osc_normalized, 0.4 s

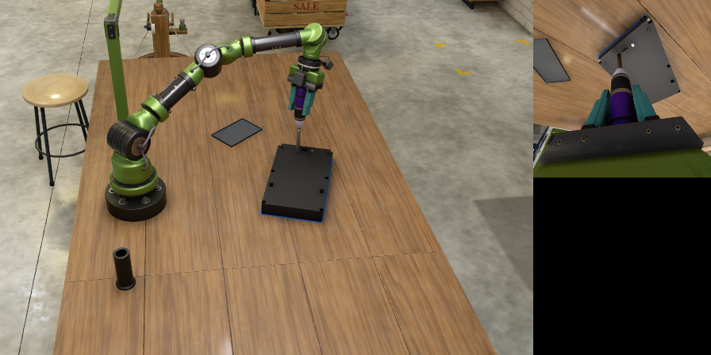R 489 152 954, -19 -20 -96, 71 -70 0, 39. Camera 143 -1389 1902, 13 78 -61, 99 -14 3

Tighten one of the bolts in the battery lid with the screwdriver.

[0.000, -0.006, -0.011, 0.000, 0.000, 0.000, 1.00]
